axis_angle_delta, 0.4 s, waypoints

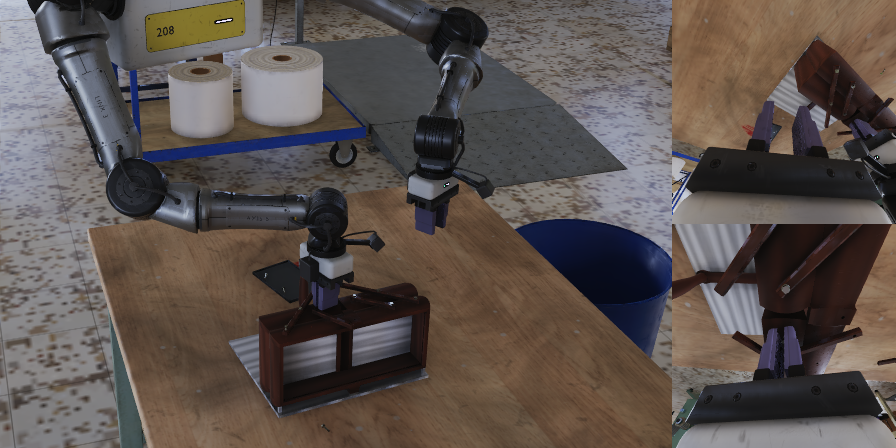R 468 36 176, 0 0 -100, 100 3 0, 6. L 489 258 278, 0 0 -100, 28 -96 0, 26. Base. Camera 1778 -906 1174, -71 52 -46, 58 81 2

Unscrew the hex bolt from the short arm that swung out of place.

right position: 0.1 0.1 0.0; rotation: 0.49 -0.43 0.76 0.2; gripper: 0.0
left position: 0.0 0.0 0.0
base: 0.0 0.0 0.0
